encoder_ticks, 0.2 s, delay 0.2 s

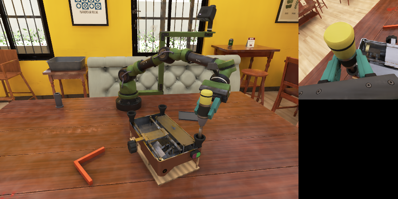R joints -50 57 -26 41 -63 92 -120, 570 249 246, 59 -59 -55, -71 -70 0, 37. Camera 1075 -5 535, -90 12 -42, 13 99 1
1480,2694,1750,2516,1335,3096,684,37

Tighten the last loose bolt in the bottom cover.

1479,2663,1741,2497,1330,3137,626,28
